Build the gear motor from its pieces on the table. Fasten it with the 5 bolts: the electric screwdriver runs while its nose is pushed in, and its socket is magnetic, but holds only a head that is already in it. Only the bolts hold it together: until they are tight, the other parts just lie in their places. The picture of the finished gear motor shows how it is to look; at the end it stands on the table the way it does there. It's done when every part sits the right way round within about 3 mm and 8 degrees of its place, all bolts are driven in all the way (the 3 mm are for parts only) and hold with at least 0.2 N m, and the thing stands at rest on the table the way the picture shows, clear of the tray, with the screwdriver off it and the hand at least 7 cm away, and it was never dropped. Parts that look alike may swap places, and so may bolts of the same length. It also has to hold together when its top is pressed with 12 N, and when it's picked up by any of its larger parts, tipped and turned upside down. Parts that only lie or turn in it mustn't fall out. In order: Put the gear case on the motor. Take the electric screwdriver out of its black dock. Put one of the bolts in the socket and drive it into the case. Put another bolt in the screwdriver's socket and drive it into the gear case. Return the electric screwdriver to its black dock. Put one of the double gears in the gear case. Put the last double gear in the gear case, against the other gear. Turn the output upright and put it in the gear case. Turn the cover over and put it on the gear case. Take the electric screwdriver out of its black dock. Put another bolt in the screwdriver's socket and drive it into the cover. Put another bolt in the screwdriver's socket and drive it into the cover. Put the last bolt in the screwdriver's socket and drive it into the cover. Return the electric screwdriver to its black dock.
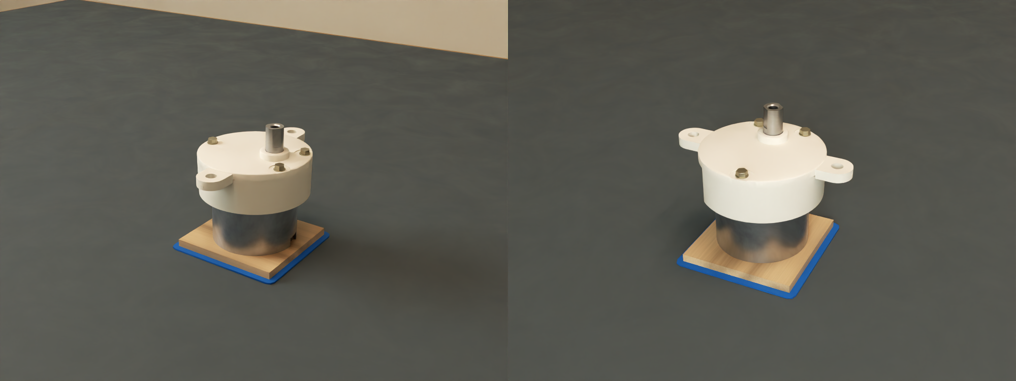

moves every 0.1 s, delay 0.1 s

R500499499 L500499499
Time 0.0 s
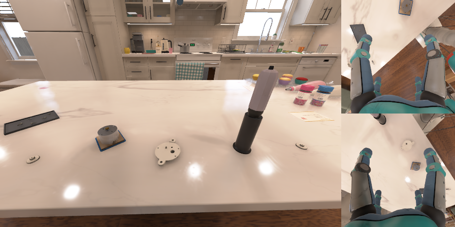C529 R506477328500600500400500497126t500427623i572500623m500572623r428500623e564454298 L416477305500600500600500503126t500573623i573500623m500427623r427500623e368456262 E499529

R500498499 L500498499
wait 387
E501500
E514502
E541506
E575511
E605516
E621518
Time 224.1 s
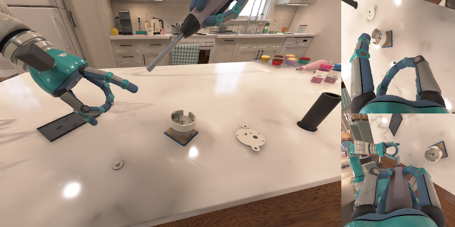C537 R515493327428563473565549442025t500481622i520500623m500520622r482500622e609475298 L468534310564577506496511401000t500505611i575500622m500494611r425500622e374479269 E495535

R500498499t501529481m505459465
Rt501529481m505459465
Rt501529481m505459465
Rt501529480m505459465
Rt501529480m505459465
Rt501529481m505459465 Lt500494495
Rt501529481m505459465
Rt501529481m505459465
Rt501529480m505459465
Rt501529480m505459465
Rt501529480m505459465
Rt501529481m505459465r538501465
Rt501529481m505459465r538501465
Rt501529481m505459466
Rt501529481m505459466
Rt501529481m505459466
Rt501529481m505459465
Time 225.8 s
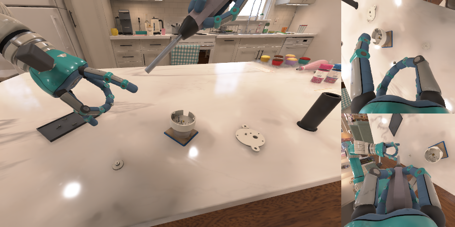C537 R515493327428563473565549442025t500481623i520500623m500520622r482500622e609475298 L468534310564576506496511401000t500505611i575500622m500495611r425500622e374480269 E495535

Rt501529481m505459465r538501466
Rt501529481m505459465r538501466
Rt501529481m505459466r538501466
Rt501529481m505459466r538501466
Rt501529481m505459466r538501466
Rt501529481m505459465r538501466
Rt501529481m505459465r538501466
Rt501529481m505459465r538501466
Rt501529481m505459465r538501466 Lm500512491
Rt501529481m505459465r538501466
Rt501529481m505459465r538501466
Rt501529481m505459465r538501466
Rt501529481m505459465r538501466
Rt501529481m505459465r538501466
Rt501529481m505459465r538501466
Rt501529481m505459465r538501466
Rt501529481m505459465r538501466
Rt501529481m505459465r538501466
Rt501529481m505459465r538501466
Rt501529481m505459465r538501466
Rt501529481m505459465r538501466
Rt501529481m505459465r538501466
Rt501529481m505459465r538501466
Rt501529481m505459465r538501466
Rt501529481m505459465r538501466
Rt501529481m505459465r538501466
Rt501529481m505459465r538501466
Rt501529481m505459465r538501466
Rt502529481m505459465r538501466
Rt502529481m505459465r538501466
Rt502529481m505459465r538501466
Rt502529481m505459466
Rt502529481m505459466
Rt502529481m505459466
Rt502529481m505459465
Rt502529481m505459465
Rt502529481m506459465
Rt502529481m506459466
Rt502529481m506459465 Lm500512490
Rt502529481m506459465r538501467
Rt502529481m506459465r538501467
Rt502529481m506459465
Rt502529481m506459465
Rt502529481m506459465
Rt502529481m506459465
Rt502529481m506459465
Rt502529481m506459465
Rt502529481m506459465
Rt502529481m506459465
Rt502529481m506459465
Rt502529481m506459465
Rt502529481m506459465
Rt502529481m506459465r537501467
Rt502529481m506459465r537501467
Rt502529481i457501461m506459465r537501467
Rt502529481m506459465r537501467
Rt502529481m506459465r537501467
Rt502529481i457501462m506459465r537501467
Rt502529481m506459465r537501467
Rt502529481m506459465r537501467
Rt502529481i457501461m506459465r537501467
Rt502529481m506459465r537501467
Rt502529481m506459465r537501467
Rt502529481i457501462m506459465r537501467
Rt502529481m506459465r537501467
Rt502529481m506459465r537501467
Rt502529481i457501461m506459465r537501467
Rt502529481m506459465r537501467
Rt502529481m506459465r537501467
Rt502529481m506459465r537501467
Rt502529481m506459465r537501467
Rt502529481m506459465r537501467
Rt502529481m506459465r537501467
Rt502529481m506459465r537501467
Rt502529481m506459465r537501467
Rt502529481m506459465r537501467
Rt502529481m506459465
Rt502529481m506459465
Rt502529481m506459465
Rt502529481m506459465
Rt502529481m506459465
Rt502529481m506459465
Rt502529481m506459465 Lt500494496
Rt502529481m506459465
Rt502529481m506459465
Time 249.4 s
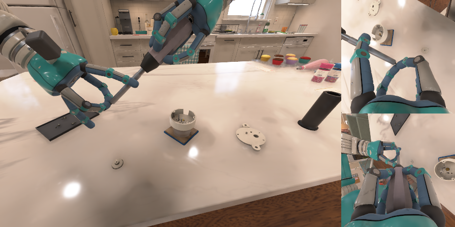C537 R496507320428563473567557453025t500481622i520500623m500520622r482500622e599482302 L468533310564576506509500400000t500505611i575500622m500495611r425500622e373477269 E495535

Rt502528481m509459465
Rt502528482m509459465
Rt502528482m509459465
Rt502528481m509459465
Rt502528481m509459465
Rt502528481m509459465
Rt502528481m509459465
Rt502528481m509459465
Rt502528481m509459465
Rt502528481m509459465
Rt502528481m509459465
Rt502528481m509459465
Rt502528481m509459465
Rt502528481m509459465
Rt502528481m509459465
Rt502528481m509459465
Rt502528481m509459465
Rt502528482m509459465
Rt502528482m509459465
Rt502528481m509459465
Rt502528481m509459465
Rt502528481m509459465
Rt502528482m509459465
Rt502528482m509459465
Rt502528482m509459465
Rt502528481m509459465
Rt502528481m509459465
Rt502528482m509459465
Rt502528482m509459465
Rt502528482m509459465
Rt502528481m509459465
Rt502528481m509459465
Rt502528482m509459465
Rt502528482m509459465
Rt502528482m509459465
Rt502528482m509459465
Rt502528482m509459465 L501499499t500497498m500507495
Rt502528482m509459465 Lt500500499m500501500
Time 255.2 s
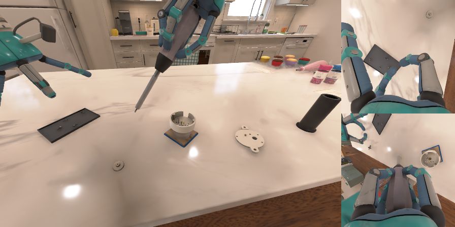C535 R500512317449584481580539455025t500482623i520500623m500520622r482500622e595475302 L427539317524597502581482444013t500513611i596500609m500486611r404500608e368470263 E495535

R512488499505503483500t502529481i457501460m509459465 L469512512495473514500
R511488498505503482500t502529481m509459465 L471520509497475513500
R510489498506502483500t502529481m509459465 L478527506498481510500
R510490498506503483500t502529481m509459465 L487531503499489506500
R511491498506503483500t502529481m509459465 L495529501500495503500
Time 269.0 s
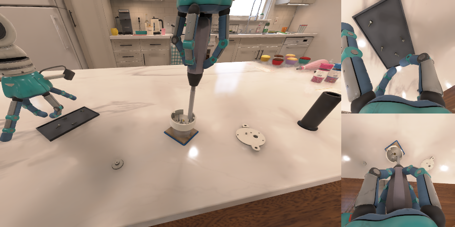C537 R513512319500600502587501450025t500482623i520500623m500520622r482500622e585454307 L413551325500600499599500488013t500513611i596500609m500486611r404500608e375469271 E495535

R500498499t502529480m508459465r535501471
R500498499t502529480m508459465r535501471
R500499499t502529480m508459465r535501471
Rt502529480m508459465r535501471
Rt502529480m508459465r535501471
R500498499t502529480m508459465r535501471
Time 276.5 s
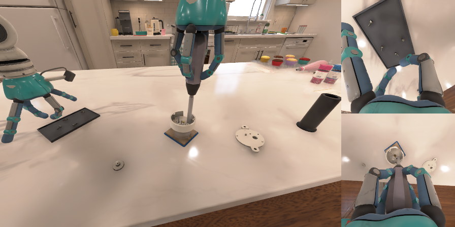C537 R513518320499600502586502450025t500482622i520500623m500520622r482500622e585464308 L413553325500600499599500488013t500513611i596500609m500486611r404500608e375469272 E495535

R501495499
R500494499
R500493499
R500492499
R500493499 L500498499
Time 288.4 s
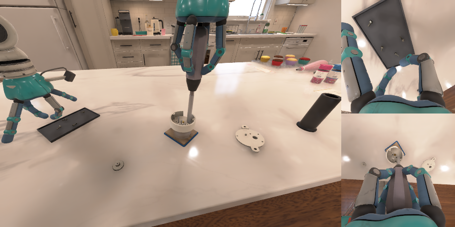C537 R513515320499600502586501450025t500482622i520500623m500520622r482500622e585462307 L413553325500600499599500488013t500513611i596500609m500486611r404500608e375469271 E495535

Rr540499465 L499516499501501500500
Rr540499465 L500521499
Rr540499465 L500520499501501500500
Rr540499465 L500516499
Rr540499465 L501508500
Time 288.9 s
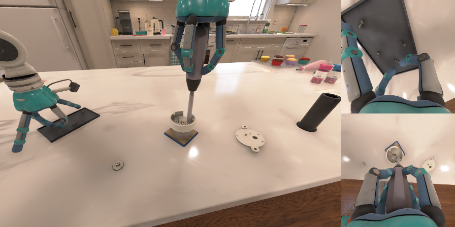C537 R513515320499600502586501450025t500482622i520500623m500520622r482500622e585462307 L413563325500600500599500486013t500513611i596500609m500486611r404500608e376475272 E495535

Rr540499465 L501503500
Rr540499465 Lt500501500
Rr540499465
Rr540499465 Lt500502501
Rr540499465
Rr540499465
R500497499r540499465 Lt500502502
Rr540499465 L500499499m500499502
Rr540499465
Rr540499465 Lt500502502m500498502
Rr540499465 Lt500502502
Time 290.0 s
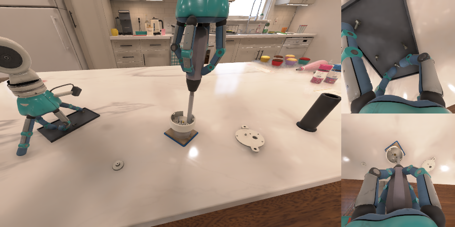C537 R513515320499600502586501450025t500482622i520500623m500520622r482500622e585462307 L413564325500600501599500486013t500513611i596500609m500486611r404500608e376476273 E495535

Rr540499465
Rr540499465 Lt500502502
Ri458499465r540499465 Lm500497502
Ri458499465r540499465
Rr540499465
Rr540499465 Lt500502502
Rr540499465 Lt500503503
Rr540499465 Lm500497502
Rr540499465
Rr540499465 Lm500497502
Rr540499465
Rr540499465
Rr540499465
Rr540499465
Ri458499465r540499465 Lm500498502
Ri458499465r540499465
Ri458499465r540499465
Ri458499465r540499465 L500500498
Ri458499465r540499465
Ri458499465r540499465
Ri458499465r540499465
Ri458499465r540499465
Ri458499465r540499465
Ri458499465r540499465
Ri458499465r540499465 Lm500498501
Ri458499465r540499465 Lt500503502
Ri458499465r540499465 Lt500496500m500505500
Ri458499465r540499465 Lt500495500
Ri458499464r540499465 Lt500495500m500506500
Ri458499464r540499465 Lt500495500m500505500
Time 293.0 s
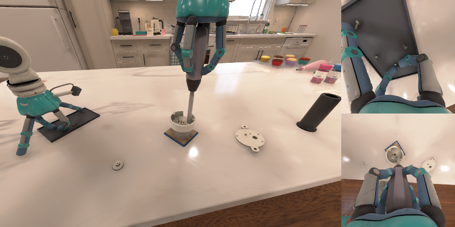C537 R513515320499600502586501450025t500482622i520500623m500520622r482500622e585462307 L413564325500600501599500486006t500510611i596500609m500490611r404500608e376476273 E495535

Ri458499465r540499465 Lt500495500m500505500
Ri458499465r540499465 Lt500495500m500505500
Ri458499465r540499465 Lt500499499m500502498
Ri458499464r540499465 Lt500498498i497500503m500505496r502500502
Ri458499464r540499465 Lt500498497i495500504r504500503
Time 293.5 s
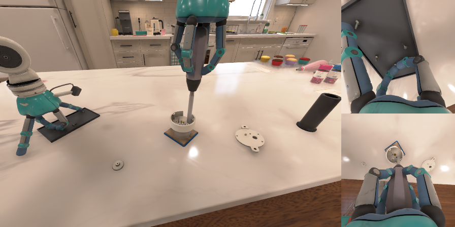C537 R513515320499600502586501450025t500482622i520500623m500520622r482500622e585462307 L413564325500600501599500486000t500505611i596500609m500494611r404500608e376476273 E495535

Ri458499465r540499465 Lt500497498i495500504m500506497r504500503
Ri458499465r540499465 Li496500503r503500503
Ri458499465r540499465 Lt500496498i495500504m500507496r505500504
Ri458499464r540499465 Li495500504m500507495r505500504
Ri458499464r540499465 Lt500495497i495500504m500508494r505500503
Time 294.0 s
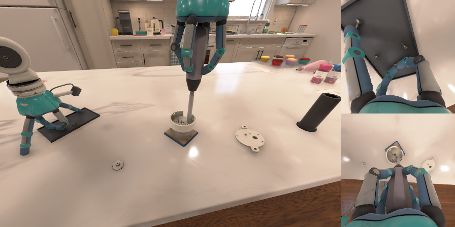C537 R513515320499600502586501450025t500482622i520500623m500520622r482500622e585462307 L413564325500600501599500486000t500505611i591500613m500494611r410500614e376476272 E495535

Ri458499465r540499465 Lt500495496i495500504m500509493r504500503
Ri458499465r540499465 Lt500494496m500510493r505500504
Ri458499465r540499465 Lt500494495m500511492r506500504
R500496499i458499464r540499465 L500498499r505500503
R500491499i458499464r540499465 L500492499t500493495i495500503r503500502
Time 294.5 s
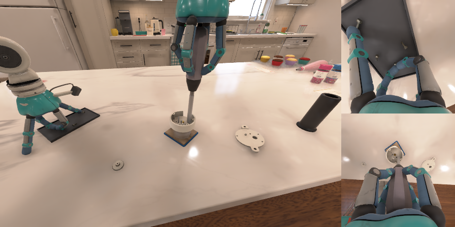C537 R513515320499600502586501450025t500482622i520500623m500520622r482500622e585462307 L413563325500600501599500486000t500505611i590500614m500494611r412500615e376476272 E495535

R500484499i458499465r540499465 L502483498499502500500r505500503
R500478500i458499465r540499465 L507473497500506500500i497500502r506500503
R500475500i458499465r540499465 L514469496500512501500i495500503r505500503
R501474500500500502500i458499464r540499465 L525474492500521501500i495500503r505500502
R502474501499500504500i458499464r540499465 L536479489500529500500r504500502
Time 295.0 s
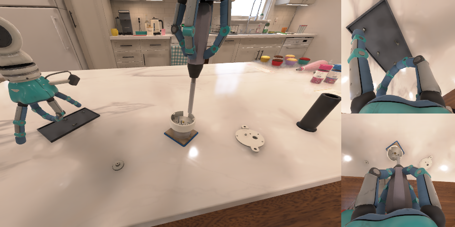C537 R513506320499600502587502450025t500482622i520500623m500520622r482500622e585458307 L417553324499600501596501473000t500505611i583500619m500495611r419500620e376471272 E495535

R504479502497500507500i458499465r540499465 L540482487499533500500i497500501
R506484504496500511500i458499465r540499465 L540483486499534500500i498500501r503500501
R507488505495500513500i458499465r540499465 L540484486500534500500i498500501e516491514
R508489505495500513500i458499464r540499465 L539484487500534500500t500496497i497500501m500508494
R508490504495500513500i458499464r540499465 L539483486500533500500t500498498i500500499m500505496r496500498
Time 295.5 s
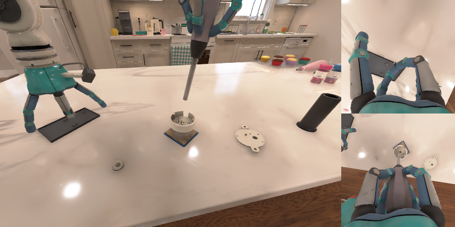C537 R516497322479598494585515449025t500482622i520500623m500520622r482500622e595458304 L441543317499600501557501418000t500505611i578500621m500495611r425500622e384465280 E495535

R508490503496500513500i458499464r540499465 L538484485500533500500i504500498r493500497
R508490503496501513500i458499465r540499465 L538484485500533500500i507500497r492500496
R508490503495500513500i458499465r540499465 L537484486500532499500i506500497r494500497
R507490504495500513500i458499464r540499465 L532487488501528494500t500497498i504500498r496500498
R507490505495500513500i458499464r540499465 L525490492501521490500i502500498r497500498
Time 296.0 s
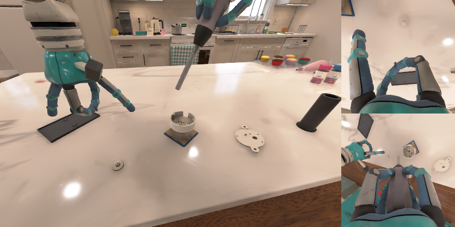C537 R519493325456589486579531447025t500482622i520500623m500520622r482500622e605464301 L461536310503600501501501400000t500505611i584500618m500495611r416500617e393463286 E495535

R507490505495500513500i458499464r540499465 L515494496502511485500
R508490504495500513500i458499465r540499465 L507497499502503482500i501500499
R506491503495500513500i458499465r540499465 L503499499501500481500
R504493503495500513500i458499464r540499465 L502499500501500482500
R501496502496501513500i458499464r540499465 L503500500502500482500
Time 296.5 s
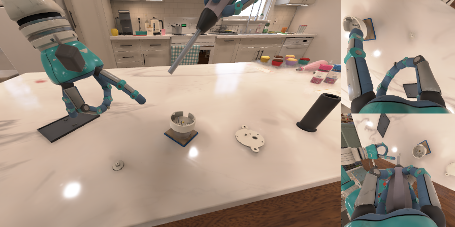C537 R522489327436574478570544443025t500482622i520500623m500520622r482500622e611471297 L466535309533594503492506400000t500505611i586500616m500495611r414500616e383469279 E495535

R497499500496501511500i458499464r540499465 L503500500502500482500
R490504496497500508500i458499464r540499465 L502499500502499482500e483513484
R485509494498499505500i458499465r540499465 L502500501501499483500
R486510494499500503500i458499465r540499465 L502500500501500487500
R490505496i458499464r540499465 L502497500501500490500
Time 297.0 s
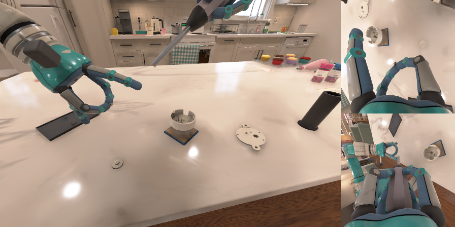C537 R517490326427563475563550441025t500482622i520500623m500520622r482500622e611477297 L468533310559581505495510401000t500505611i586500616m500495611r414500616e376473273 E495535

R496502497500500500500i458499464r540499465
Ri458499464r540499465 L500499499
Ri458499464r540499465
Ri458499464r540499465
Ri458499464r540499465
Ri458499464r540499465
Ri458499464r540499465
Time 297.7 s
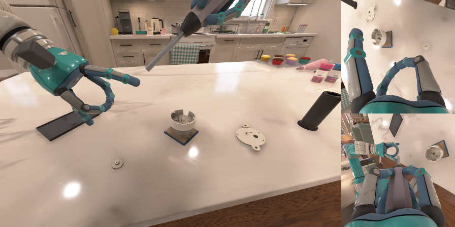C537 R515492325426563475563550440025t500482622i520500623m500520622r482500622e610478297 L469533310564577506496511401000t500505611i586500616m500495611r414500616e374476270 E495535

Ri458499464r540499465
Ri458499464r540499465
Ri458499464r540499465
Ri458499464r540499465
Ri458499464r540499465
Ri458499464r540499465
Ri458499464r540499465
Ri458499464r540499465
Ri458499464r540499465
Ri458499465r540499465
Ri458499465r540499465
Ri458499464r540499465
Ri458499464r540499465
Ri458499464r540499465
Ri458499465r540499465
Ri458499465r540499465
Ri458499464r540499465
Ri458499464r540499465
Ri458499464r540499465
Ri458499465r540499465
Ri458499465r540499465
Ri458499464r540499465
Ri458499464r540499465
Ri458499464r540499465
Ri458499465r540499465
Ri458499465r540499465
Ri458499464r540499465
Ri458499464r540499465
Ri458499464r540499465
Ri458499465r540499465
Ri458499465r540499465
Ri458499464r540499465
Ri458499464r540499465
Ri458499464r540499465
Ri458499465r540499465
Ri458499465r540499465
Ri458499464r540499465
Ri458499464r540499465
Ri458499465r540499465
Ri458499465r540499465
Ri458499464r540499465
Ri458499464r540499465
Ri458499464r540499465
Ri458499465r540499465
Ri458499465r540499465
Ri458499464r540499465
Ri458499464r540499465
Ri458499464r540499465
Ri458499465r540499465
Ri458499465r540499465
Ri458499464r540499465
Ri458499464r540499465
Ri458499464r540499465
Ri458499465r540499465
Ri458499465r540499465
Ri458499464r540499465
Ri458499464r540499465
Ri458499464r540499465
Ri458499465r540499465
Ri458499465r540499465
Ri458499464r540499465
Ri458499464r540499465
Ri458499464r540499465
Ri458499465r540499465
Ri458499465r540499465
Ri458499464r540499465
Ri458499464r540499465
Ri458499464r540499465
Ri458499465r540499465
Ri458499465r540499465
R496501498498502499500i458499464r540499465
R491506496494505498500i458499464r540499465
R484511494490509497500i458499464r540499465
R480515493487512496500i458499465r540499465
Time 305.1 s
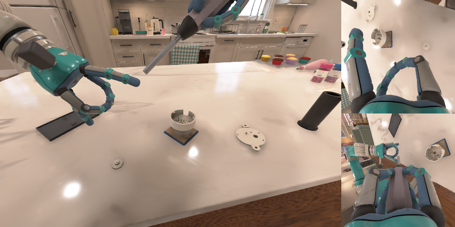C537 R513495325426563475561545434025t500482622i520500623m500520622r482500622e609479298 L469533310564577506496511401000t500505611i586500616m500495611r414500616e374476270 E495535

R478517492487511495500i458499465r540499465
R478516492490508496500i458499464r540499465 Lm500506496
R481512493494505498500i458499464r540499465
R485509494i458499464r540499465
R489507495500501500500i458499464r540499465
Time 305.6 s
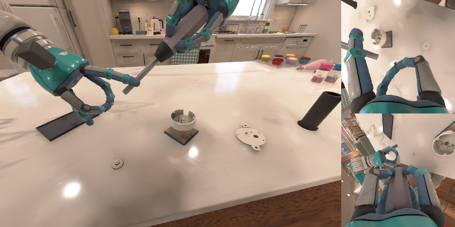C537 R502503321427563475552528419025t500482622i520500623m500520622r482500622e604482300 L469533310564577506496511401000t500505611i586500616m500495611r414500616e374476270 E495535

R492506495i458499465r540499465
R495503497i458499465r540499465
R498500498i458499464r540499465
Ri458499464r540499465
Ri458499464r540499465
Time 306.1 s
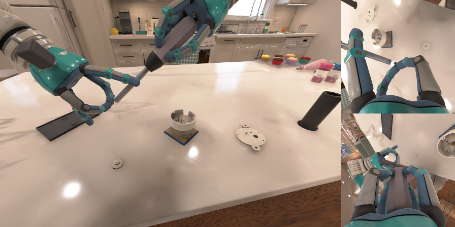C537 R498507320426563475551528419025t500482622i520500623m500520622r482500622e601484301 L469533310564577506496511401000t500505611i586500616m500495611r414500616e374476270 E495535

Ri458499464r540499465
Ri458499464r540499465
Ri458499465r540499465
Ri458499464r540499465
Ri458499464r540499465
Ri458499464r540499465
Ri458499464r540499465
Ri458499464r540499465
Ri458499464r540499465
Ri458499464r540499465
Ri458499465r540499465
Ri458499465r540499465
Ri458499464r540499465
Ri458499464r540499465
Ri458499464r540499465
Ri458499464r540499465
Ri458499464r540499465
Ri458499464r540499465
Ri458499464r540499465
Ri458499464r540499465
Ri458499464r540499465
Ri458499465r540499465
Ri458499465r540499465
Ri458499464r540499465
Ri458499464r540499465
Ri458499464r540499465
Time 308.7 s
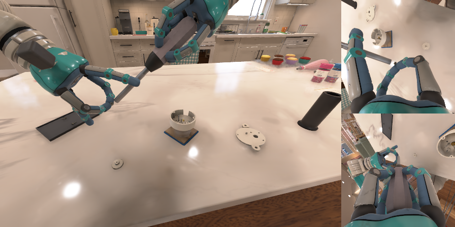C537 R498507320426563475551528419025t500482622i520500623m500520622r482500622e601484301 L469533310564577506496511401000t500505611i586500616m500495611r414500616e374476270 E495535

Ri458499464r540499465
Ri458499464r540499465
Ri458499464r540499465
Ri458499464r540499465
Ri458499464r540499465
Ri458499464r540499465
Ri458499465r540499465
Ri458499465r540499465
Ri458499464r540499465
Ri458499464r540499465
Ri458499464r540499465
Ri458499464r540499465
Ri458499464r540499465
Ri458499464r540499465
Ri458499464r540499465
Ri458499464r540499465
Ri458499464r540499465
Ri458499464r540499465
Ri458499465r540499465
Ri458499465r540499465
Ri458499464r540499465
Ri458499464r540499465
Ri458499464r540499465
Ri458499464r540499465
Ri458499464r540499465
Ri458499464r540499465
Ri458499464r540499465
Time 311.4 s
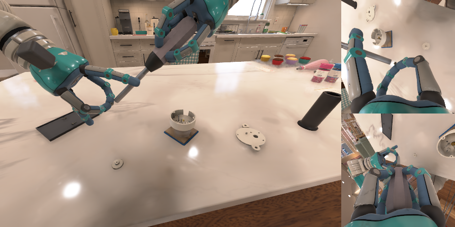C537 R498507320426563475551528419025t500482622i520500623m500520622r482500622e601484301 L469533310564577506496511401000t500505611i586500616m500495611r414500616e374476270 E495535

Ri458499464r540499465
Ri458499464r540499465
Ri458499464r540499465
Ri458499465r540499465
Ri458499465r540499465
Ri458499464r540499465
Ri458499464r540499465
Ri458499464r540499465
Ri458499464r540499465
Ri458499464r540499465
Ri458499464r540499465
Ri458499464r540499465
Ri458499464r540499465
Ri458499464r540499465
Ri458499465r540499465
Ri458499464r540499465
Ri458499464r540499465
Rt500530478i458499464r540499465
R499498499i458499464r540499465
R498498498i458499464r540499465
R497498498i458499464r540499465
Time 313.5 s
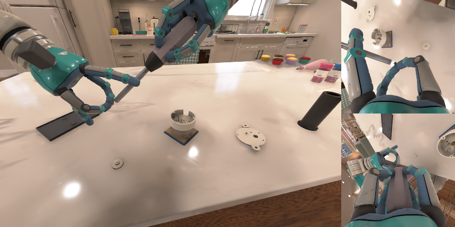C537 R498507320426563475551528419025t500482622i520500623m500520622r482500622e601484301 L469533310564577506496511401000t500505611i586500616m500495611r414500616e374476270 E495535

R498498498i458499464r540499465
R499499498i458498464r540499465
R499499498i458498464r540499465
Ri458498464r540499465 L500498499501500500500
R500498498i458498465r540499465
